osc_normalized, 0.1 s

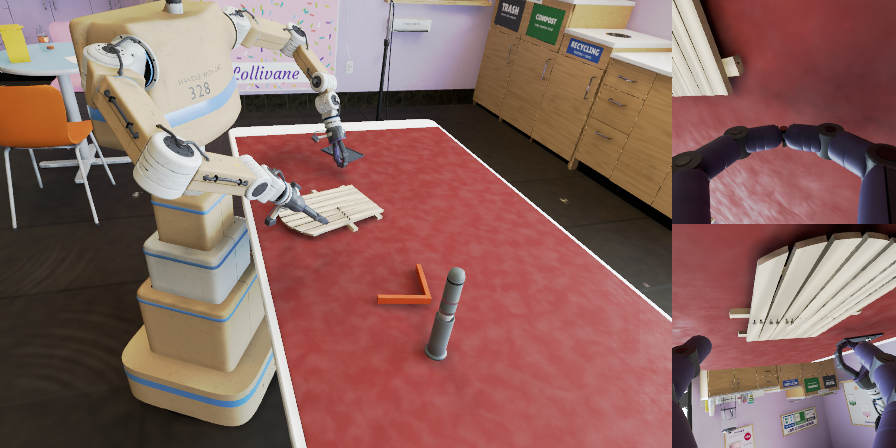R 392 -57 107, 24 72 -65, -87 45 18, 110, tips 0 -64 146, 0 63 147. L 397 349 39, 40 -38 -83, -45 71 -54, 1, tips 0 9 130, 0 -9 131. Base. Camera 693 -1058 758, -18 81 -56, 97 25 6

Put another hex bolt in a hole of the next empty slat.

[0.000, 0.000, 0.000, 0.000, 0.000, 0.000, -0.74, 0.000, 0.000, 0.000, 0.000, 0.000, 0.000, 0.003, -0.043, 0.005, -0.068, 0.014, 0.072, 1.00, 0.000, 0.000, 0.000, 0.000, 0.000, 0.000, 0.000, 0.000, 0.000]
